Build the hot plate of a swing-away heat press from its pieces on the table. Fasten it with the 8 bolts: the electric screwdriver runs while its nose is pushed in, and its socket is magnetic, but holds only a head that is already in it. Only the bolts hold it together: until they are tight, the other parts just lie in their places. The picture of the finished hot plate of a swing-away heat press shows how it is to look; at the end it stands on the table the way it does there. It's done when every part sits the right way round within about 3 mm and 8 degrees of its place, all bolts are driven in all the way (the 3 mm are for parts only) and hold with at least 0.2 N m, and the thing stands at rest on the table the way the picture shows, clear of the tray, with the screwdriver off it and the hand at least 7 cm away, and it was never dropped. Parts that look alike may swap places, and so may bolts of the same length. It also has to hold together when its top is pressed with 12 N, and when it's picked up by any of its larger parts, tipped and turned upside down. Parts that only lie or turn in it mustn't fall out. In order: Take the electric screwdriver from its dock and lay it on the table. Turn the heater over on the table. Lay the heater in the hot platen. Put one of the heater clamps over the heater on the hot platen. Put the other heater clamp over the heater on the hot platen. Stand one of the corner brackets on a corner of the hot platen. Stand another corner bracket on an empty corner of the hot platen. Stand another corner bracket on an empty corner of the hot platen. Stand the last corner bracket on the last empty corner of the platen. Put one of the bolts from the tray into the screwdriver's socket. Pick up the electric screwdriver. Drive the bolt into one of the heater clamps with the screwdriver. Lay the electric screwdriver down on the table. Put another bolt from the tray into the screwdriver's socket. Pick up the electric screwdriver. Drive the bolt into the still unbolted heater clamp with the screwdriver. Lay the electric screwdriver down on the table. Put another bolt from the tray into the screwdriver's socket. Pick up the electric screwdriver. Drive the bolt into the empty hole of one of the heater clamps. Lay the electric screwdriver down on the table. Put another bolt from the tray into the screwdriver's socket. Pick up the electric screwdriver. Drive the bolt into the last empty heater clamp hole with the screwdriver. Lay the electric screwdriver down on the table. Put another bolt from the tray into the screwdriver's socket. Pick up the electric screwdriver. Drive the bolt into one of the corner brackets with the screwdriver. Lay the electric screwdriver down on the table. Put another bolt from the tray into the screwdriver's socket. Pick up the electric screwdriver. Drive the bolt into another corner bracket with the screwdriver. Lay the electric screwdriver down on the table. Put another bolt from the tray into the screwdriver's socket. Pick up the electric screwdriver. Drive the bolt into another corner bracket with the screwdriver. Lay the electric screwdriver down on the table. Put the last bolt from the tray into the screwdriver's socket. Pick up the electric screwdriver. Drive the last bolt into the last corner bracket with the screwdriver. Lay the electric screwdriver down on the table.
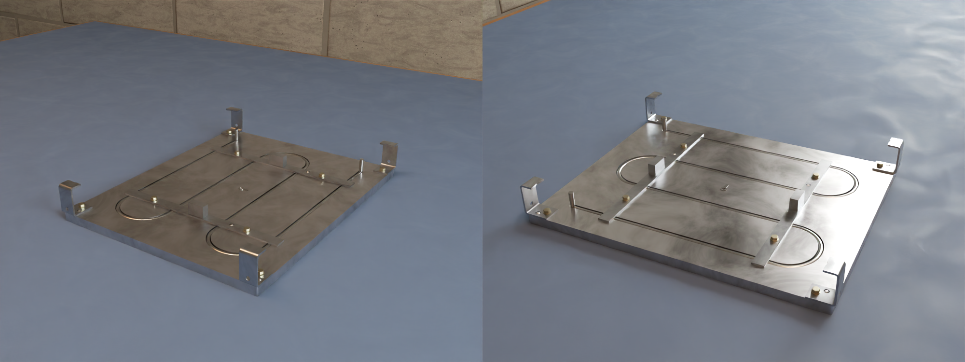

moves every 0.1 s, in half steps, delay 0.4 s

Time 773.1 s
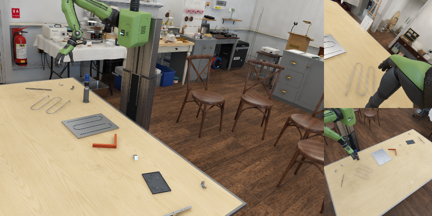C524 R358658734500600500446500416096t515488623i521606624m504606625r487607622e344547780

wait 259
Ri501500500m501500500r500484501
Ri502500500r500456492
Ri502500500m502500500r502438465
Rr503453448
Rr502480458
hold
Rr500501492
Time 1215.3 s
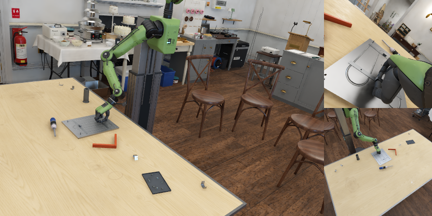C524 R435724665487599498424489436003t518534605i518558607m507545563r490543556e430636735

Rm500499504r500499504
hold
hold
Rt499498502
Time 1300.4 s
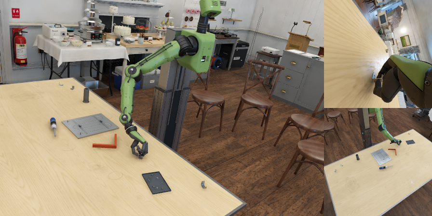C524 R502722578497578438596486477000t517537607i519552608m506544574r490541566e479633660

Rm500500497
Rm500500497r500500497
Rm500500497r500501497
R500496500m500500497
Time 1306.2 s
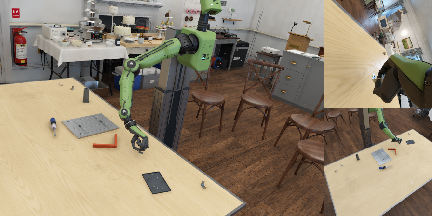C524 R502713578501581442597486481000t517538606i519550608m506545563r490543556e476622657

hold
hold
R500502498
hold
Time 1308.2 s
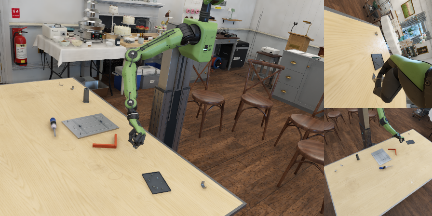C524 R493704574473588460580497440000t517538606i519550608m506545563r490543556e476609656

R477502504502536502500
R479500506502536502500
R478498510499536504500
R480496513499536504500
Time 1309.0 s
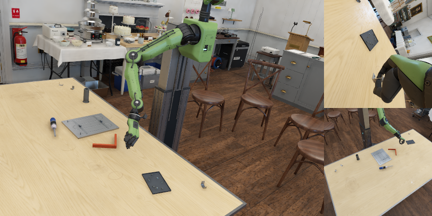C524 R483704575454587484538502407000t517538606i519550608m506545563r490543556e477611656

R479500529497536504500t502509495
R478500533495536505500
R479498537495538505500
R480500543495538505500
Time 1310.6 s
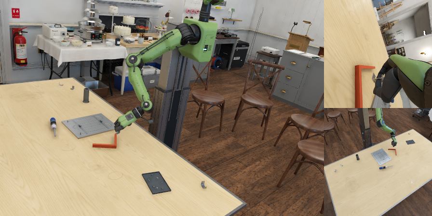C524 R468705614449581528438488422000t517538606i519550608m506545563r490543556e478618667

R511508601501530508500
R510506585501526508500
R507504564501520506500
R506504538499512504500
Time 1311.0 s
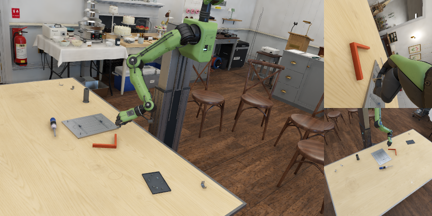C524 R468706635452579539422482441000t517538606i519550608m506545563r490543556e479622676

R503502517
hold
hold
hold
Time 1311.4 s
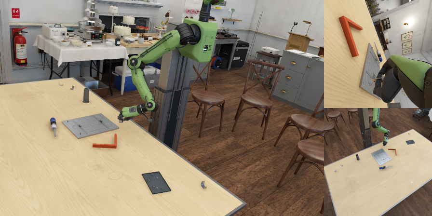C524 R470707653456576548413477456000t517538606i519550608m506545563r490543556e481625684

hold
R500500498 B497500503
R505500493502498498500 B487500513
R514496480500496498500 B472499528
R521492471501494496500 B457499539
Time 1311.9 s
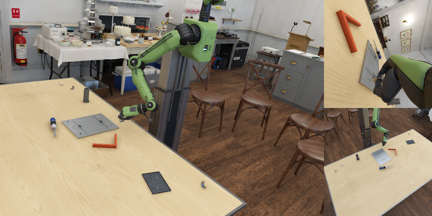C524 R470707655457576548412477458000t517538606i519550608m506545563r490543556e481625685

R521490473501492494500 B447498546
R520492479501492494500 B442498552
R519494481501494496500 B443498554
B449499548
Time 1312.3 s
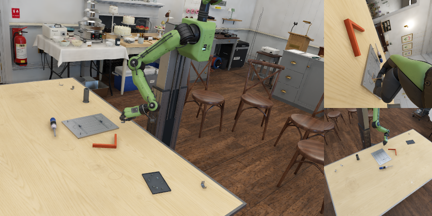C524 R473707651454576545416478451000t517538606i519550608m506545563r490543556e480626684

R500502498500500500500 B460499540
R486506512500504502500 B475500526
R474508522497508506500
R467508527497508506500
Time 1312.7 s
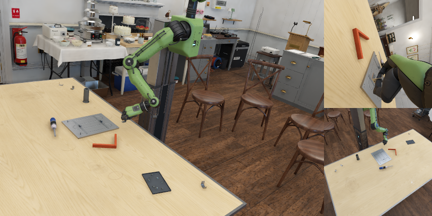C524 R473705651448577536427481435000t517538606i519550608m506545563r490543556e472626685

R474506522497506504500
R485504514
R493502507500502502500
R495500503
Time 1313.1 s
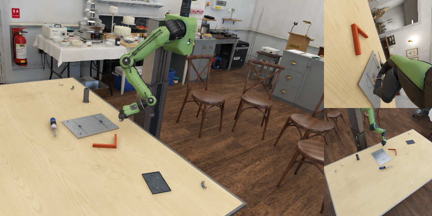C524 R467707655446577534428479434000t517538606i519550608m506545563r490543556e467626688

hold
R500500500
hold
R498500502
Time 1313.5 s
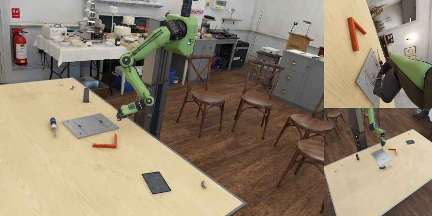C524 R465707658445576535427477435000t517538606i519550608m506545563r490543556e466625690

R500500500
hold
hold
hold
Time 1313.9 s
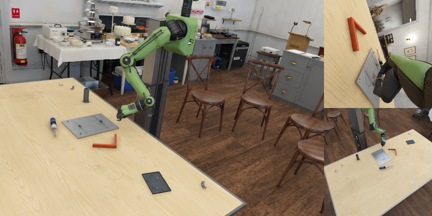C524 R465707657445576535427477435000t517538606i519550608m506545563r490543556e466625690

hold
hold
hold
hold
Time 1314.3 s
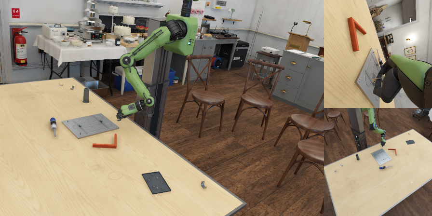C524 R465707657445576535427477435000t517538606i519550608m506545563r490543556e466625690

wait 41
R500500502500500500500
R498508502500502500500
R495520503500504498500
R495532503503504496500
R495538503503504494500
R497534504503504494500
R500528502503502496500
R500520502503500496500
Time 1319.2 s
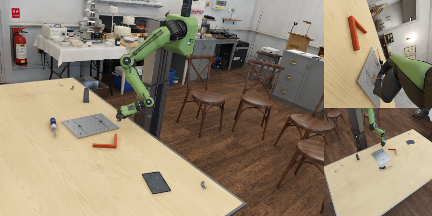C524 R465709658446576536426478436000t517538606i519550608m506545563r490543556e467626690

R500514500
R500508500500500498500
hold
hold
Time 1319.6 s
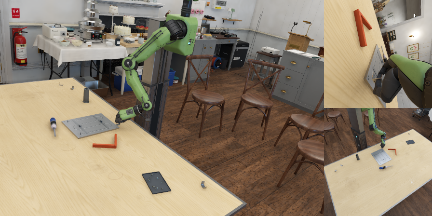C524 R464716658449577539424482437000t517538606i519550608m506545563r490543556e470630691

hold
hold
hold
hold
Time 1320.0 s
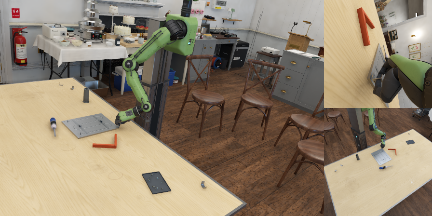C524 R464718658450577539424483437000t517538606i519550608m506545563r490543556e471631691

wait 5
Ri502492495
hold
hold
R504502499
R507504497500502500500
R506506499
hold
R500504500
hold
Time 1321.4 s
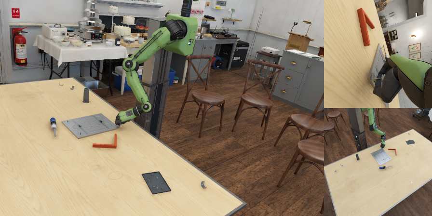C524 R464719658451577539424483437000t517538606i519550608m506545563r490543556e471631691

R500504500500500500500
R498502502
R498502502
hold
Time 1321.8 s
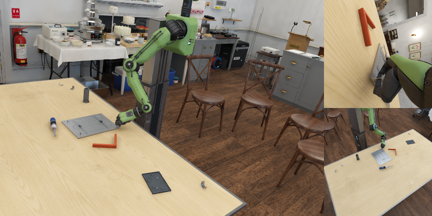C524 R465720658451578540423484438000t517538606i519550608m506545563r490543556e472632691

R498502502
R496502501
hold
R496502501
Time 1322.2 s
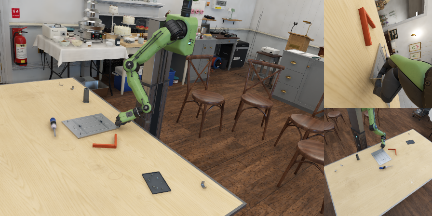C524 R465720658451578540423484438000t518538606i519550608m506545563r490543556e473632691

R498500500
R498500502
hold
hold
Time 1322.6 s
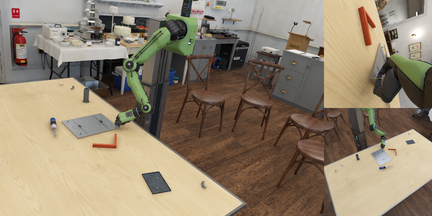C524 R464720658451578540423484438000t518538606i519550608m506545563r490543556e472632691

R500500500
hold
R502500498
hold
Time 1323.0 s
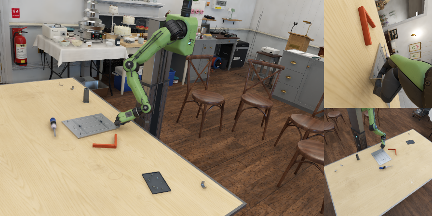C524 R464720658451578540423484438000t518538606i519550608m506545563r490543556e472632691

hold
hold
hold
hold
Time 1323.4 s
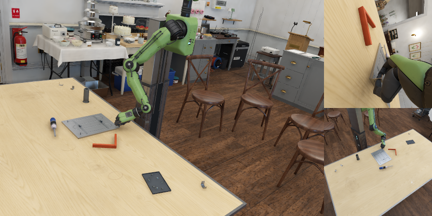C524 R464720658451577540423484438000t518538606i519550608m506545563r490543556e472632691

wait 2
Rt501505498i501496498
Rt500499500i500499500
Rt500498500i500501500
Rt500497500i499503500
Rt500496500i499504500
Rt500495500i499509500m500500502r500499502
Rt500497500m500499505r500499505
Rt500501500m500499504r500499505
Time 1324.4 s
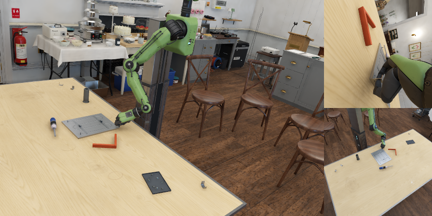C524 R464720658451578540423484438000t517537606i519550608m506545563r490543556e472632691

Rm500499507r500499506
Rr500499505
Rm500500505r500499504
hold
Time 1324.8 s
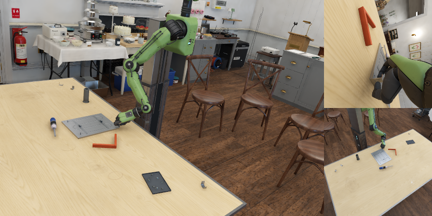C524 R464720658451578540423484438005t517532606i518559608m506544565r490542558e472632691

Rm500500502
hold
hold
hold
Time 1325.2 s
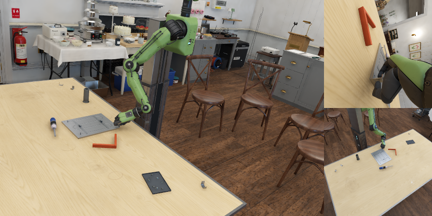C524 R464720658451578540423484438003t517534606i518561608m506543573r490541565e472632691

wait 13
Rt500495500i499504499
Rt499487500i498512499
Rt499486501i498513500
hold
Rt500496500
Ri500501500
hold
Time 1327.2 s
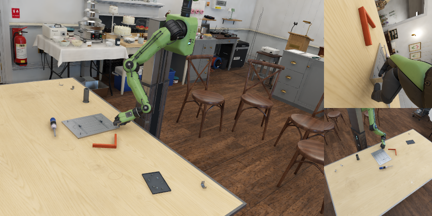C524 R464720658451578540423484438015t517526606i517568607m506543574r490540566e472632691

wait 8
R500492502
R500482502500498502500
R497472506497496504500
R494466509497496504500
R492468511497496504500
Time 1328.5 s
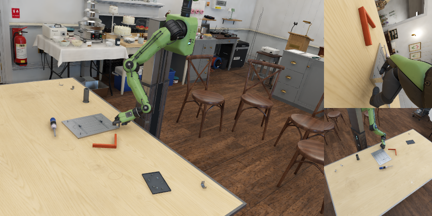C524 R464720658451578540423484438025t517519606i516574608m506543574r490540566e472632691

R492476511497498504500
R497486508
hold
hold
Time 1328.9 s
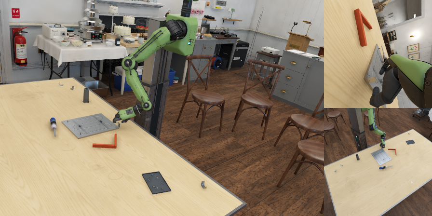C524 R463715659449577538425481437025t517519606i516574608m506543574r490540566e469629692

hold
hold
hold
hold
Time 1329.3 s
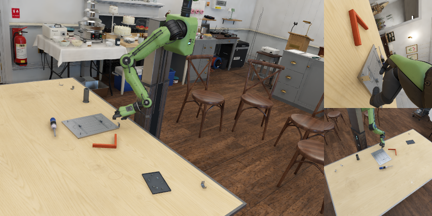C524 R462712660447577536426480436025t517519606i516574608m506543574r490540566e466626692

R500500500
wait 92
R500492500
R500484500498498502500
R500478500497498504500
R500476502497498504500
R502482502500498502500
hold
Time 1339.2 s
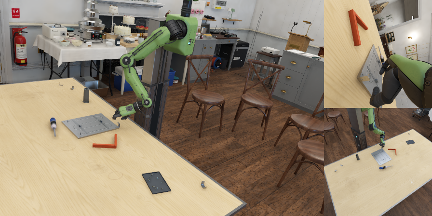C524 R462711660447577536426479436025t517519606i516574608m506543574r490540566e466626692

R500498500
hold
hold
hold
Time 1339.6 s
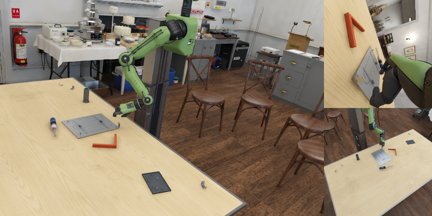C524 R463707661445576534428477435025t517519606i516574608m506543574r490540566e464623691

Rt500501500i500499502
Rt500507496i500492510
Rt502517488i500482516
Rt503521479i501478513
Rt503517479i501482505
Ri501488500
Rt501503494
Rt501501497i501496499
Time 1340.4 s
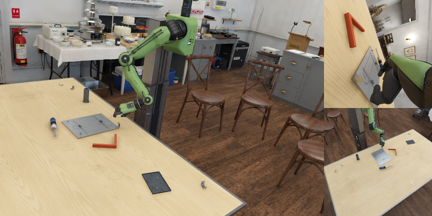C524 R462707660445576535428477435014t518527602i516568620m506543574r490540566e464623691

Ri500498499
hold
hold
Ri500499500
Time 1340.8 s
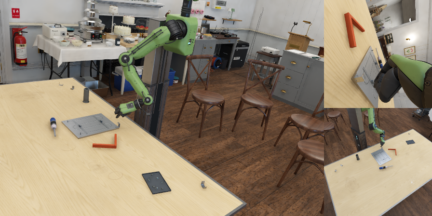C524 R462707660445576535428477435000t520544582i517550625m506543574r490540566e464623691

hold
Ri500499500
Ri500501500
hold
